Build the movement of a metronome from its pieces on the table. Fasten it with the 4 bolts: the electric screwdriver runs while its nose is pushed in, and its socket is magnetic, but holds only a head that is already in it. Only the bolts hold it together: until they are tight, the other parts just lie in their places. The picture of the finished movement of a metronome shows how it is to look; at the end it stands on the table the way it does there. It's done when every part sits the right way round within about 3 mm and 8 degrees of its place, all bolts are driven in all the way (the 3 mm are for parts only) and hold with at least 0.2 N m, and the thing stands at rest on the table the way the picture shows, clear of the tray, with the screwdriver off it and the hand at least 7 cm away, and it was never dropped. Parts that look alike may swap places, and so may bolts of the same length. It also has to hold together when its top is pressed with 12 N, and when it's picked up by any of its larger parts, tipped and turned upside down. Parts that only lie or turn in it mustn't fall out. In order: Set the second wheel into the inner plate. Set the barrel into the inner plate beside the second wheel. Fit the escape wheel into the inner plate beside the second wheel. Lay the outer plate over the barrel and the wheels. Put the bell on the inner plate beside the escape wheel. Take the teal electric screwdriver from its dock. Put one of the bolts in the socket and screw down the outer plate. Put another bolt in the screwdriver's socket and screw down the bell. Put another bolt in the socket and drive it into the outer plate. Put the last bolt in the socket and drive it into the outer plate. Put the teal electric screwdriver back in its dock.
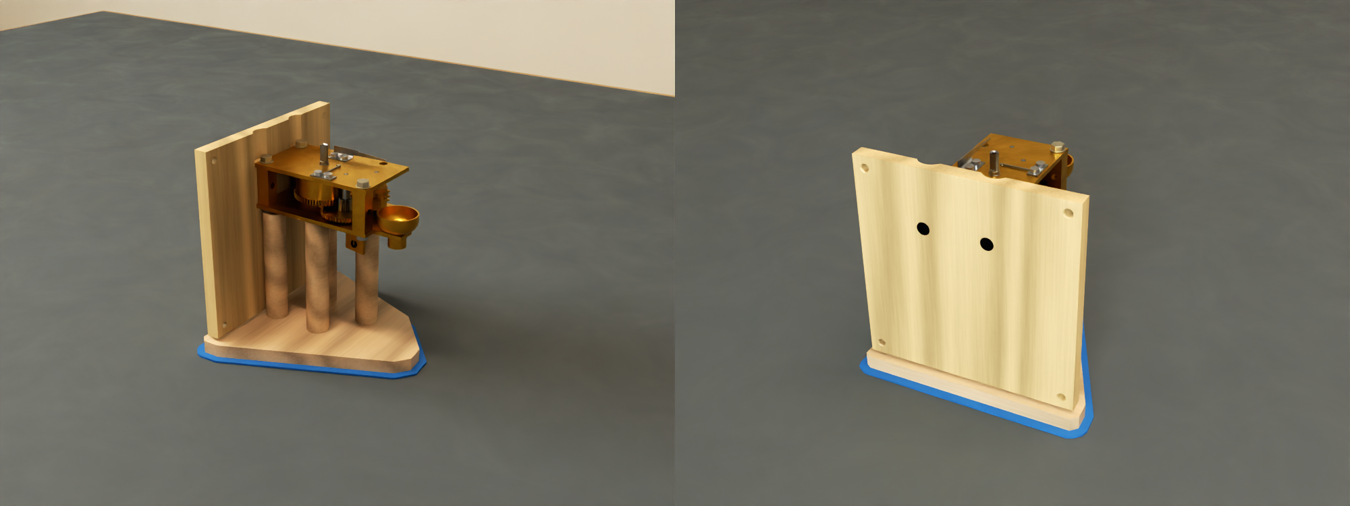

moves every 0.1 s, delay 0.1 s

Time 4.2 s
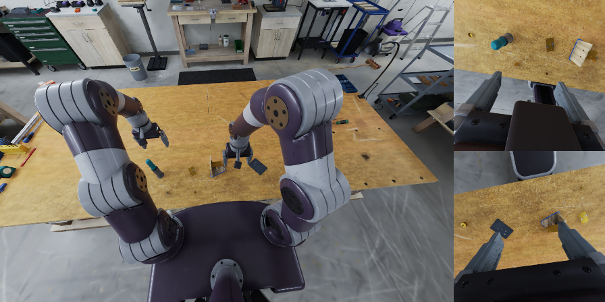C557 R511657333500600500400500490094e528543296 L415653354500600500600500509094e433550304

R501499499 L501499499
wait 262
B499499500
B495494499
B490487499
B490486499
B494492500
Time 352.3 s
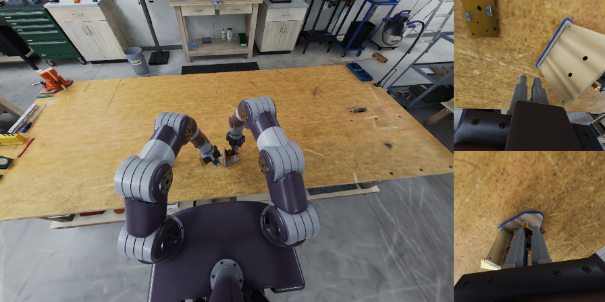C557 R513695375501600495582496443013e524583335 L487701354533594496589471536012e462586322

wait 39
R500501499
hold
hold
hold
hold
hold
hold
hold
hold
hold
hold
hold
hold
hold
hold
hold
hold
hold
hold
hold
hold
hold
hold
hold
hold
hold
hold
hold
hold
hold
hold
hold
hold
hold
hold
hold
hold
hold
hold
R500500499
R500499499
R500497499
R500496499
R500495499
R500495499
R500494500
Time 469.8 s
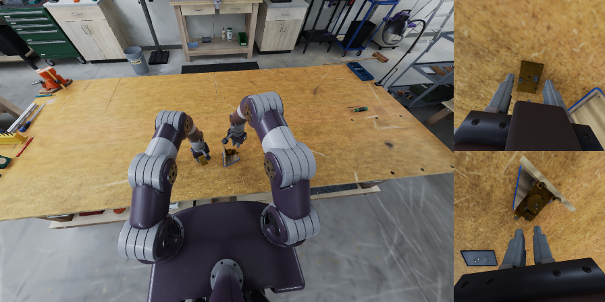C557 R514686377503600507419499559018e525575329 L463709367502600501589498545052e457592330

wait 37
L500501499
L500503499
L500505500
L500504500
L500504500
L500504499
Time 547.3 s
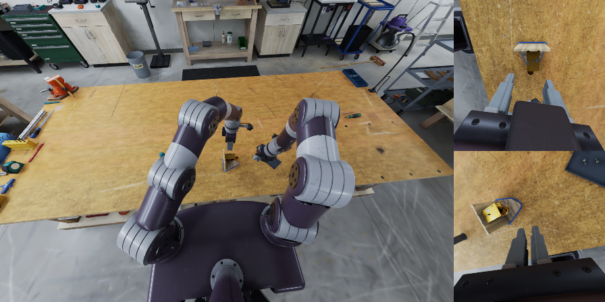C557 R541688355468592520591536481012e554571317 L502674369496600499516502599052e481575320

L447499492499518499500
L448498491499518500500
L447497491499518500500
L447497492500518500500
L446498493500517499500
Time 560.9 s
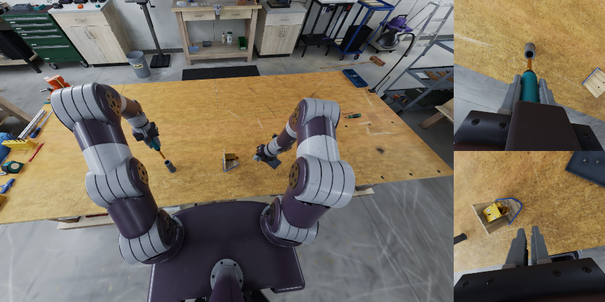C557 R541688355468593520591536481012e554571316 L410660360500600500594500535030e428557310

R503493499501497499500
R503493498502492498504
R505498499503485495500
R507503500504478493500
R509511500505472492500
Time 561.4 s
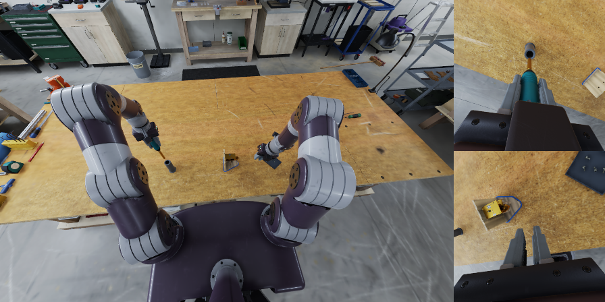C557 R543686355469593519594533492016e555569316 L410660360500600500594500535030e428557311

R510516501505467491500
R510519502505464491500
R510519503505463491500
R510519501505464492500
R510518500504464493500
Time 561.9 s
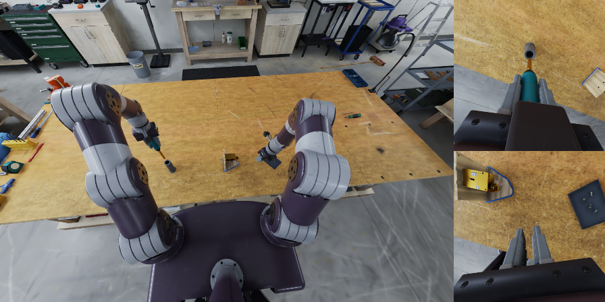C557 R547694356475596510585517549016e556576321 L410660360500600500594500535030e428557310

R511518500503463494500
R512518500503462495500
R511518500503463496500
R510518500502463497500
R510517501501463497500
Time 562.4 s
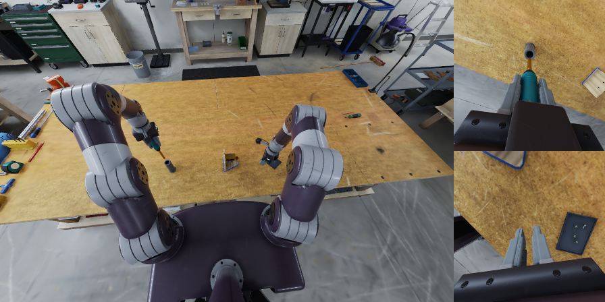C557 R553704357480598500536507593016e558585327 L410660360500600500594500535030e428557310

R510517501501463498500
R510518500501463500500
R510519499500462501500
R510518500500462501500
R510517501500463502500
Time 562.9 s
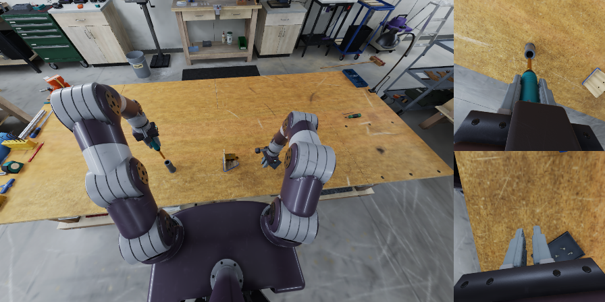C557 R558714357485598489470506595016e559596331 L410660360500600500594500535030e428557310

R509515502500467502500
R508513501499471503500
R506509500499479502500
R504506499499487501500
R502502499500494500500
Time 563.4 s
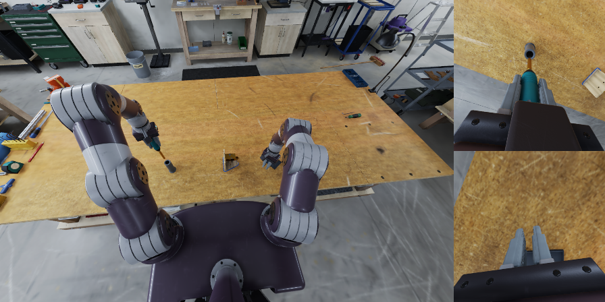C557 R562722358489597480424504565016e560606334 L410660360500600500594500535030e428557310

hold
R500499499
hold
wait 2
B500495500
B500483500
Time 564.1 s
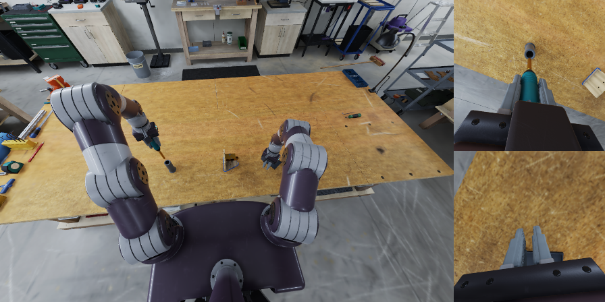C557 R563723358490597480420504560016e560607334 L410660360500600500594500535030e428557310

B500467500
B500454500
B499445500
B499444500
B500450500
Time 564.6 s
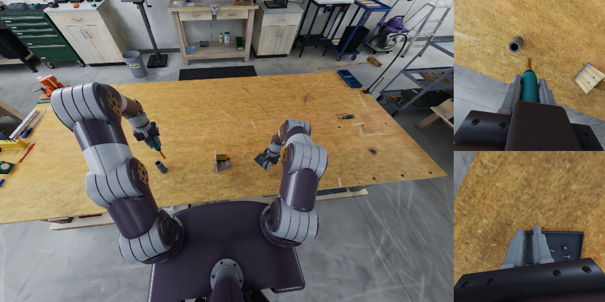C557 R564723358490597480420504560016e562607334 L411660360500600500594500535030e430556310

B500462500
B500478500
hold
hold
hold
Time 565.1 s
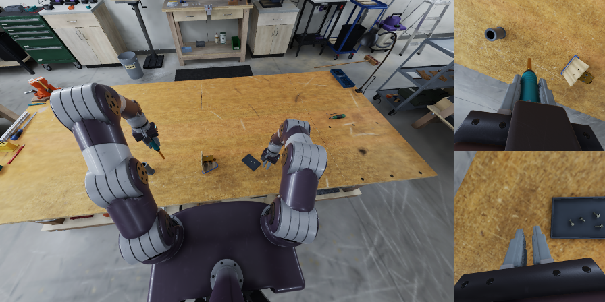C557 R561723358490597480420504560016e558607334 L408659359500600500594500535030e426557310

L501498499
hold
hold
hold
hold
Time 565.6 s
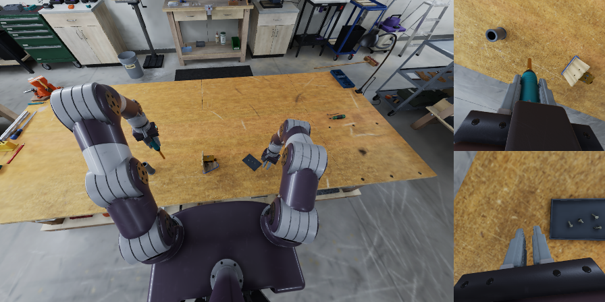C557 R563723358490597480420504560016e560607334 L409660360500600500594500535030e428557310

hold
hold
hold
hold
hold
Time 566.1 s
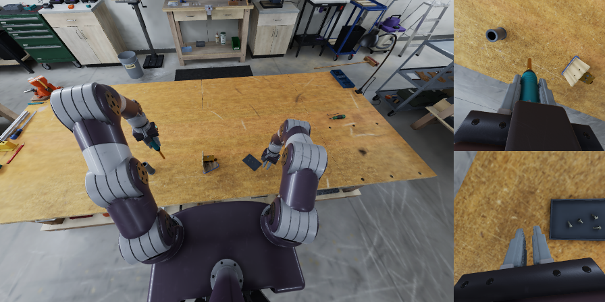C557 R563723358490597480420504560016e560607334 L410660360500600500594500535030e428557310

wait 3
R501500500
R501501500
R501501500
R501501500
hold
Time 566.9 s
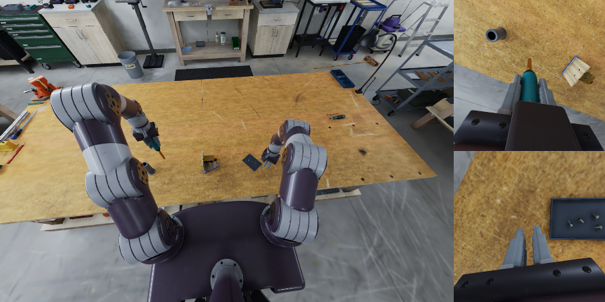C557 R563723358490597480420504560016e560608335 L410660360500600500594500535030e428557310

R500500499
hold
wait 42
R500499500500501500493
R498499501500504499500
R495498503500510496500
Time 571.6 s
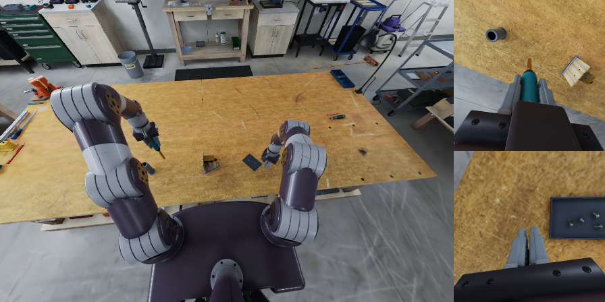C557 R563723359490597480421505561008e561608335 L410660360500600500594500535030e428557310

R492498507499517493500
R489498510498523490500
R487499512499529487500
R485499514500533486500
R484499514501535486500
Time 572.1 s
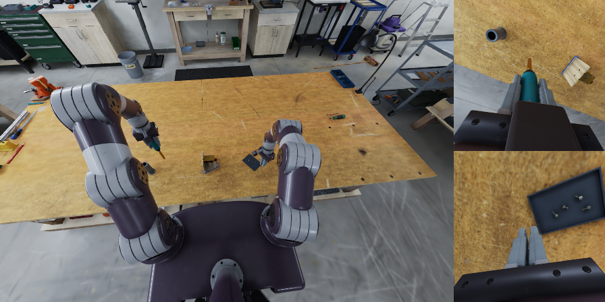C557 R558723364499598480452517586008e555609337 L410660360500600500594500535030e428557310

R484498514502535486500
R484498514504536486500
R485498514505535486500
R484498514506535486500
R483500514507534487500
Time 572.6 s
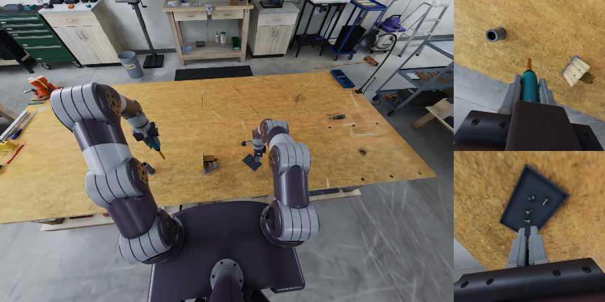C557 R550723372512598482517516597008e544612339 L410660360500600500594500535030e428557310

R485502513507530489500
R489505510506525491500
R493508507505518494500
R497509503503510496500
R499507501
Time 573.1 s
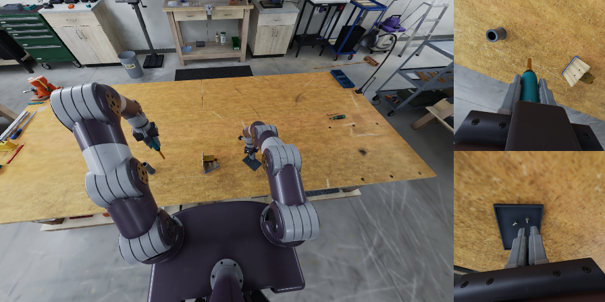C557 R544725378520597484559501581008e537619339 L410660360500600500594500535030e429557310

R500505500501501500500
hold
hold
hold
hold
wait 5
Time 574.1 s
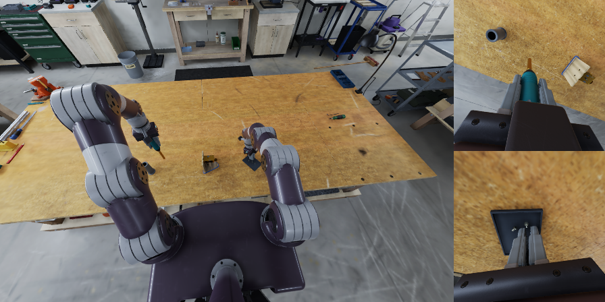C557 R544727378521597485560500580008e536622339 L410660360500600500594500535030e428557310

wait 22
R501499498
R501500497
R501502497500501500500
R500503498
R500503498
R500502499
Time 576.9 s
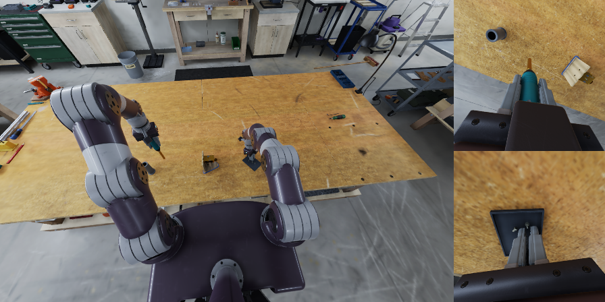C557 R544729378521597484561500579008e536622339 L410660360500600500594500535030e428557310

R501501499
R501501499
hold
R501500499
hold
R501501499
R500502499
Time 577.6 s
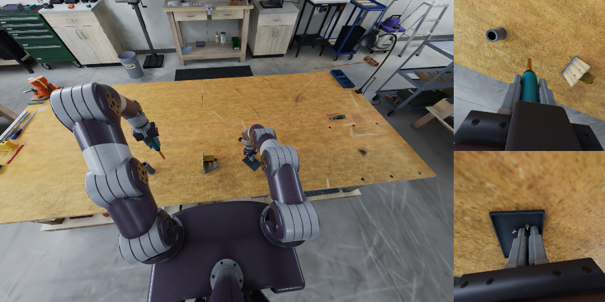C557 R544730378521597484561500579008e537623339 L410660360500600500594500535030e429557310

R501499499
hold
hold
R500499499
hold
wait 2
